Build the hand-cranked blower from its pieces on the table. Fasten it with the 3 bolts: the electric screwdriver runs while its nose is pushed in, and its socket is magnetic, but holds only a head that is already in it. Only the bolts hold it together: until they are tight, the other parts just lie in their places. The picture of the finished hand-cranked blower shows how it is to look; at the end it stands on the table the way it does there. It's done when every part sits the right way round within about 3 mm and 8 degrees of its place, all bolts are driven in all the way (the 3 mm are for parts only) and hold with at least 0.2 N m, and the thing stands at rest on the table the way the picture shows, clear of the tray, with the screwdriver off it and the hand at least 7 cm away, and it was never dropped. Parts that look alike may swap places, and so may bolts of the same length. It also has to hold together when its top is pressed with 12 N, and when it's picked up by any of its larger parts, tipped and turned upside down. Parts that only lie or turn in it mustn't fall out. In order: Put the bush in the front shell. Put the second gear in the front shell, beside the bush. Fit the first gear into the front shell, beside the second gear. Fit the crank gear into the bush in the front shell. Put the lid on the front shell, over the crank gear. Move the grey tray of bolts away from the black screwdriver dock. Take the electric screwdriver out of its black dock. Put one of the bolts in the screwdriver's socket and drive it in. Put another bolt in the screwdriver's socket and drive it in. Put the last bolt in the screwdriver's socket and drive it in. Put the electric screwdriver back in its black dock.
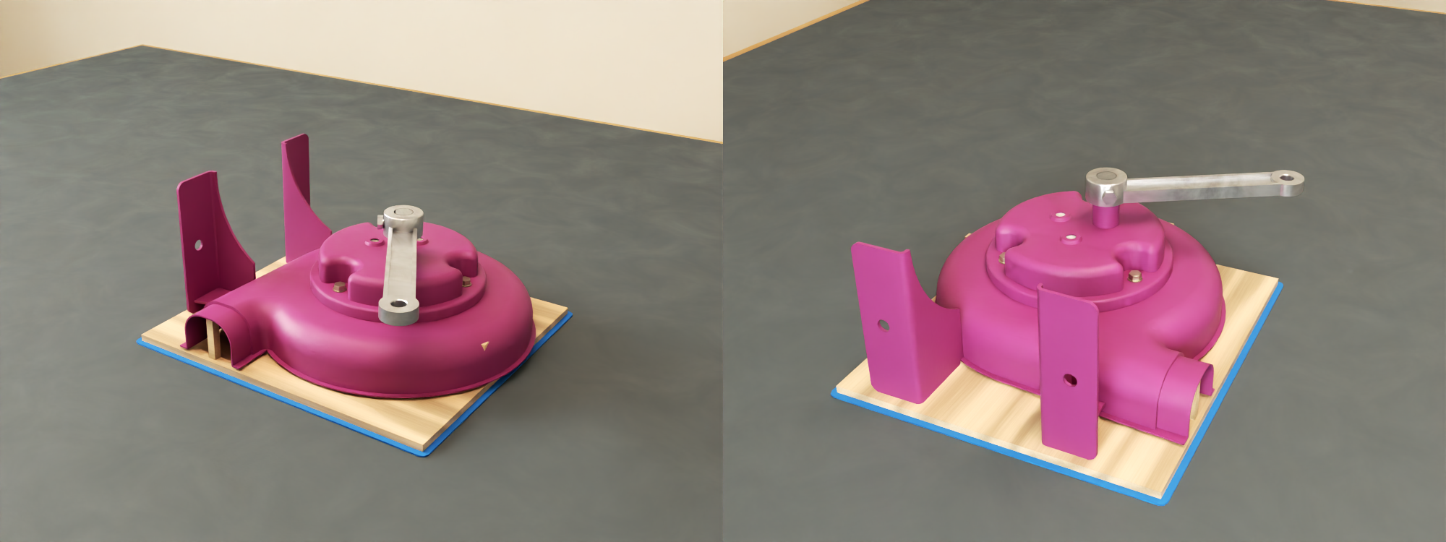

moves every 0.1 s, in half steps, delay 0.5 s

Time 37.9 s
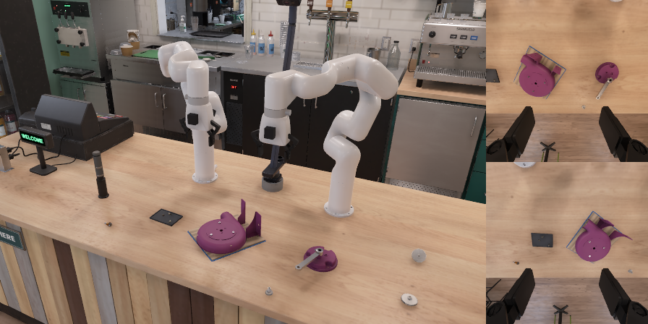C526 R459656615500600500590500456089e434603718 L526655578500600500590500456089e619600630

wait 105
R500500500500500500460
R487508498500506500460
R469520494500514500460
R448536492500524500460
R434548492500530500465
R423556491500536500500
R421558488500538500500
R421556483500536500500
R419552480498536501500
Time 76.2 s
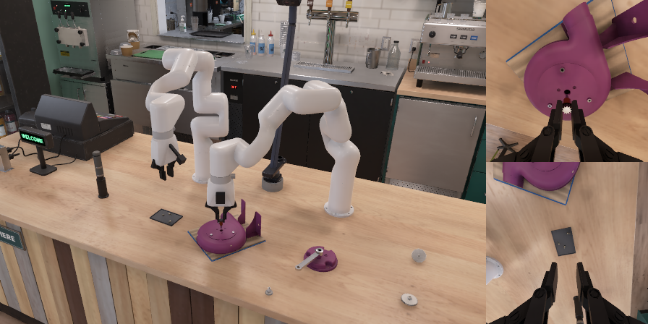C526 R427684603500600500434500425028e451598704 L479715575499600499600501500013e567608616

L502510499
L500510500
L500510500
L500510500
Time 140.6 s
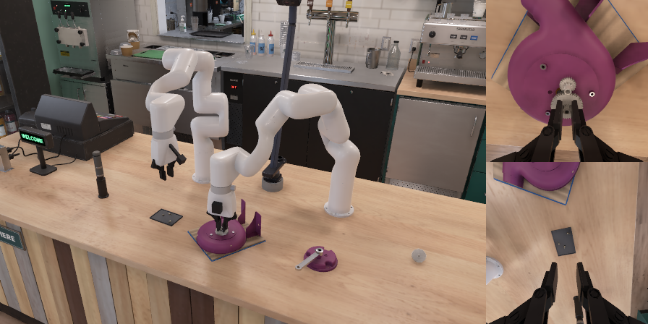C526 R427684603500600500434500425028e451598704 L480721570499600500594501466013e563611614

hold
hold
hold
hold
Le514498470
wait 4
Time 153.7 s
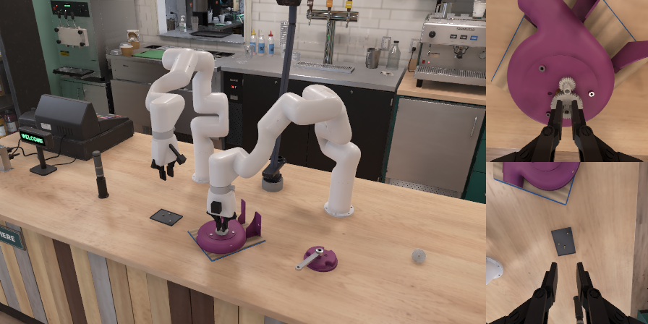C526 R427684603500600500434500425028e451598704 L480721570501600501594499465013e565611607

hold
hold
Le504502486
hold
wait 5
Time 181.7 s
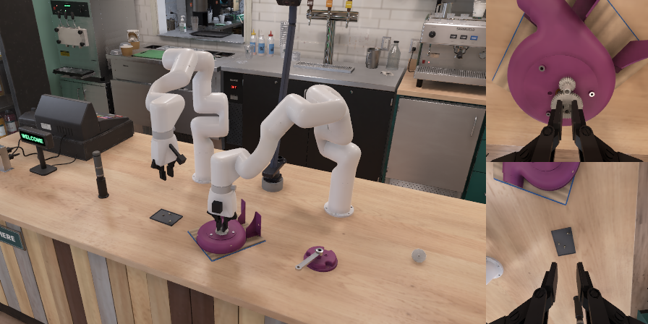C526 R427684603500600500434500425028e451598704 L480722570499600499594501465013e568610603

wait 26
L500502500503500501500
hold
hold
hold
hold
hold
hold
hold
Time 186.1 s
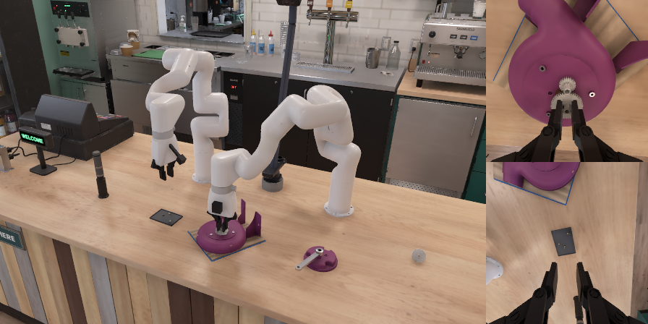C526 R427684603500600500434500425028e451598704 L480722570498600501594502465013e569611602

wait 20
L500502500500500500514
L500502500500500500511
hold
hold
hold
hold
hold
hold
hold
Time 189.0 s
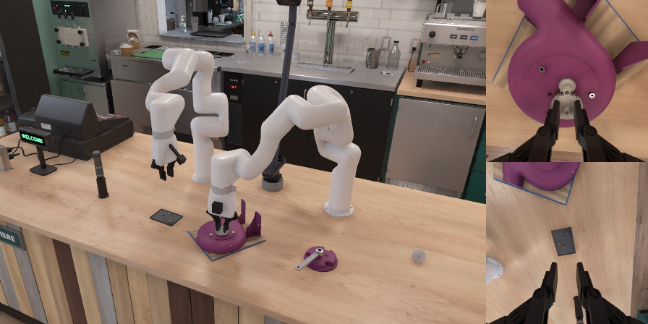C526 R427684603500600500434500425028e451598704 L480722570499600501594502465024e569611602

hold
hold
hold
hold
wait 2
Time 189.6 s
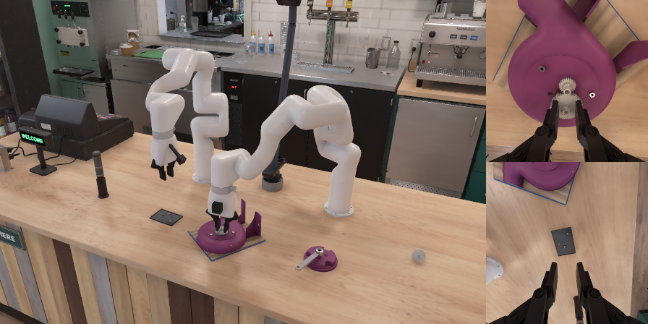C526 R427684603500600500434500425028e451598704 L480722570498600501594502465024e569611602

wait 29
L500496500
L500484500
L501468502500500500503
L506458511500500500503
L509458520500500500503
L512468532499502498497
L512482535
L506508524501500497500
L502524508
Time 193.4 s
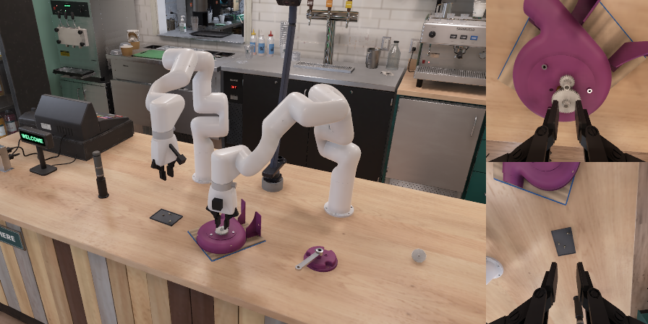C526 R427684603500600500434500425028e451598704 L481716571498600500594502465025e571609604

L503522501
hold
L497498499
hold
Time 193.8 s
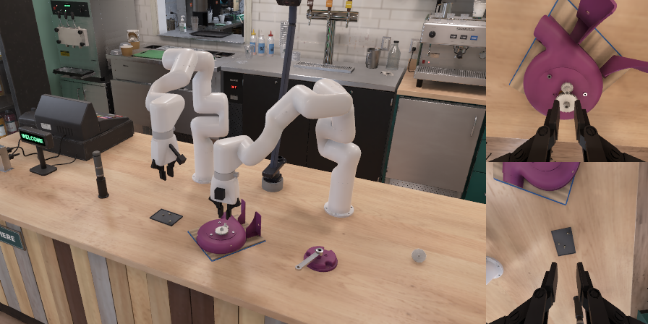C526 R427684603500600500434500425028e451598704 L482712577499600500594501465022e574606607

hold
hold
hold
hold
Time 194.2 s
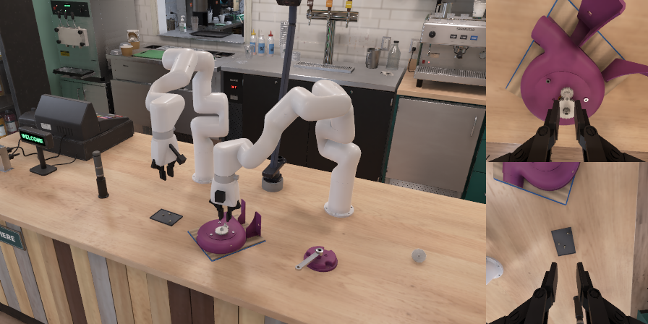C526 R427684603500600500434500425028e451598704 L483715577500600500594500465022e573607607

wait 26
L500502500
L503510501
L504518503
L503520501
L500518500
L501516502
L501516502
hold
hold
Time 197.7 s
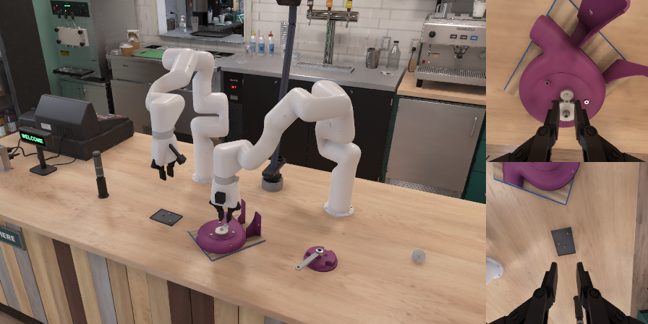C526 R427684603500600500434500425028e451598704 L483717578500600500594500465022e573607606

L500498500500500500478
hold
hold
hold
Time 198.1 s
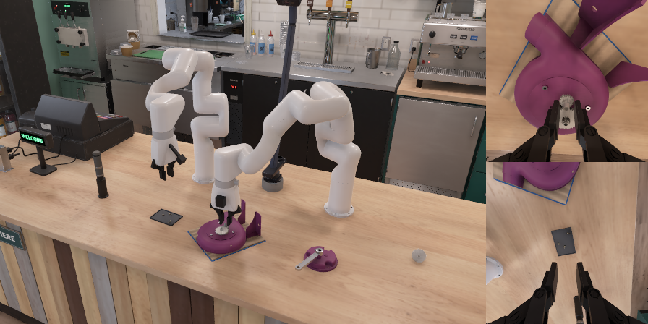C526 R427684603500600500434500425028e451598704 L483721578500600500594500465022e571608605

hold
hold
hold
hold
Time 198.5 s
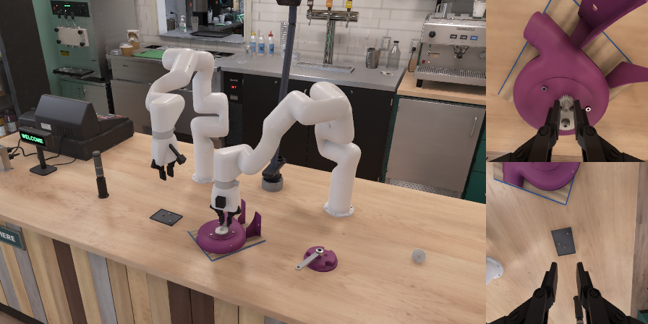C526 R427684603500600500434500425028e451598704 L483721578500600501594500465012e572608605

hold
hold
hold
hold
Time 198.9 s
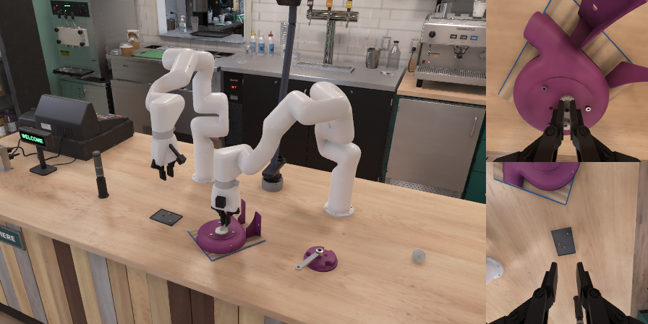C526 R427684603500600500434500425028e451598704 L483721578500600500594500465008e572608605

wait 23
L498500501500496500500
L498502501500490500500
L497502499500486500500
L497502499500486500500
L498502501500490500500
hold
hold
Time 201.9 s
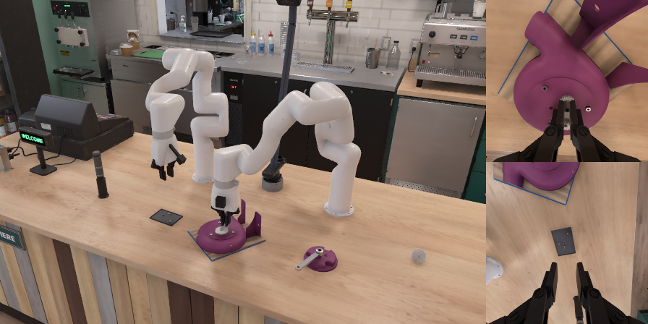C526 R427684603500600500434500425028e451598704 L483721578500600500595500468008e571608605

hold
hold
hold
hold
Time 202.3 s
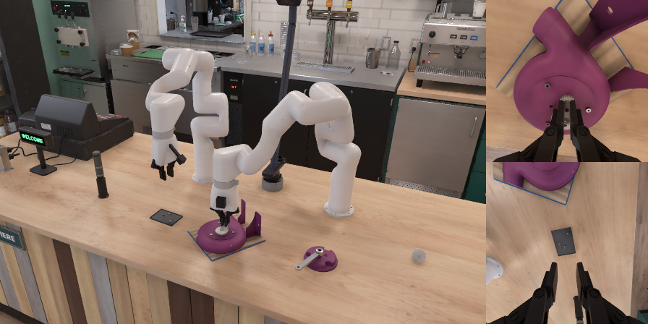C526 R427684603500600500434500425028e451598704 L482721578500600500597500475008e571608605

hold
Le502502492
hold
hold
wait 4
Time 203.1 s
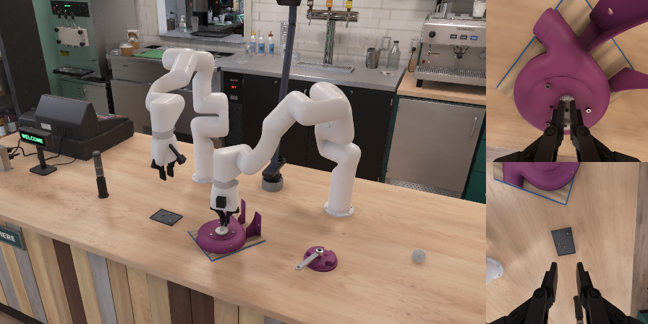C526 R427684603500600500434500425028e451598704 L482721578500600500597500475008e571608604

hold
hold
hold
hold
hold
hold
hold
hold
hold
hold
hold
hold
hold
hold
hold
L502502499
L502500499
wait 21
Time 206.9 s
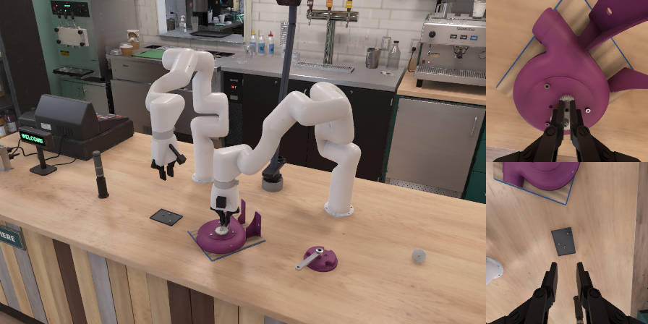C526 R427684603500600500434500425028e451598704 L483721578500600500597500475008e571608604

hold
hold
hold
L500500500500500500514
L500500500500500500511
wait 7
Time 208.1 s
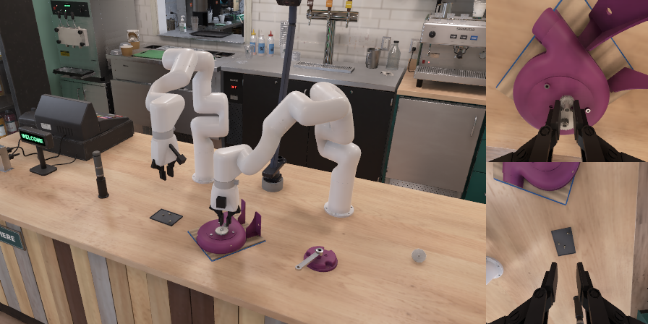C526 R427684603500600500434500425028e451598704 L483721578500600500597500475019e571608604

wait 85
L502494499500498500503
L502484499500496500500
L499482498500488500500
L496490497500476500500
L497496495500468500500
L496498493500466500500
L496502493500464500500
L498502492499464498500
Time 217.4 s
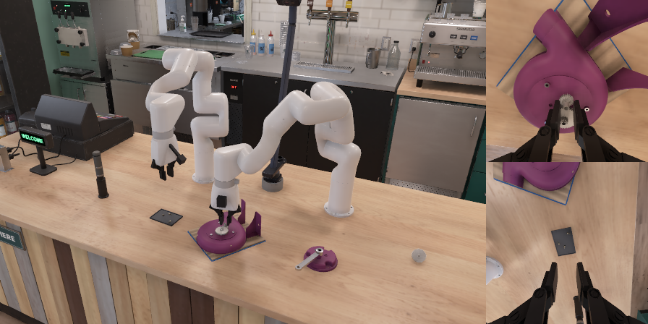C526 R427684603500600500434500425028e451598704 L483719578500600500597500478022e572608605

L498500492499464498500
L497500495500464500500
L499500494500464500500
L498500492500466500500
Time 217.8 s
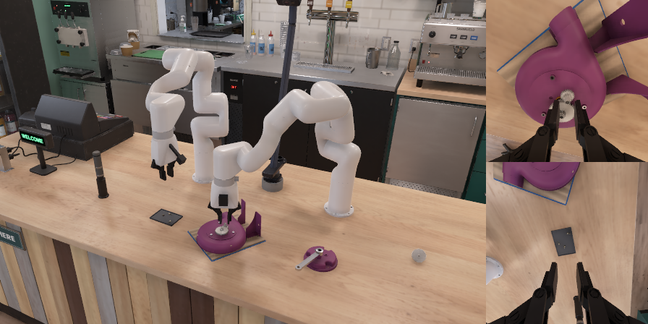C526 R427684603500600500434500425028e451598704 L482718577500600500600500501022e572608605

L496500493500466500500
L498502492500464500500
L495500496500464500500
L496500497500464500500
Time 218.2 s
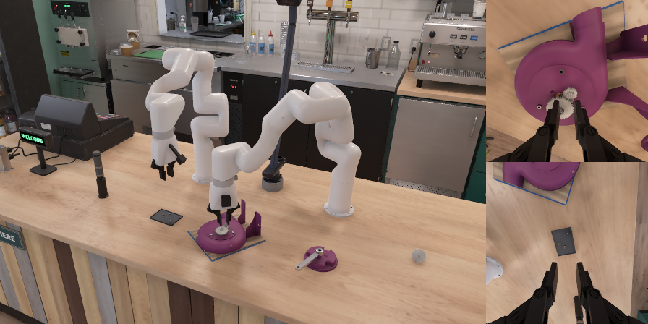C526 R427684603500600500434500425028e451598704 L482718575500600500596500529022e571608606

L499502494500464500500
L497500495498466501500
L497500495498466501500
L496500493500464500500
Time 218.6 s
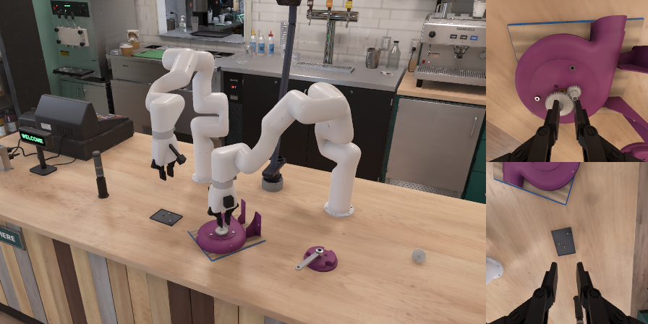C526 R427684603500600500434500425028e451598704 L481718574500600500585500553022e570609606

L498500492500464500500
L495502496500466500500
L496502493500468500500
L499504494500472500500
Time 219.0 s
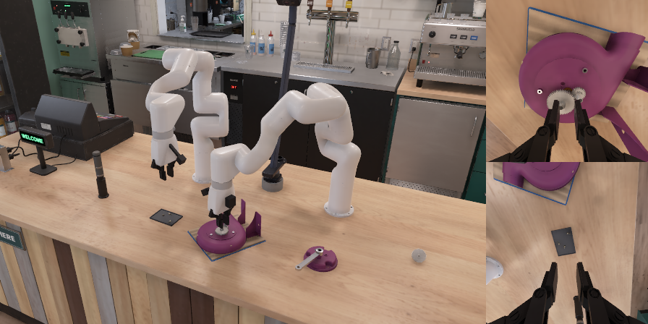C526 R427684603500600500434500425028e451598704 L480718573500600500568500574022e569609606

L500510496500482500500
L502518499500492500500
L502516499
L498506501
